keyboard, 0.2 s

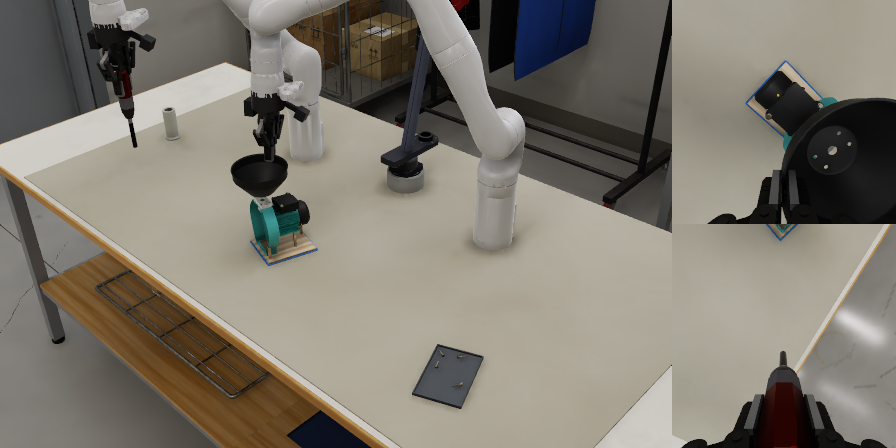R -508 694 1684, 0 100 0, -27 0 -96, 30. L -187 856 1643, -5 99 -10, -33 -11 -94, 3. Camera 1095, -2 54 84, 100 4 0

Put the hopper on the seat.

R> x11 L> d1 f6 s1 q1 x3
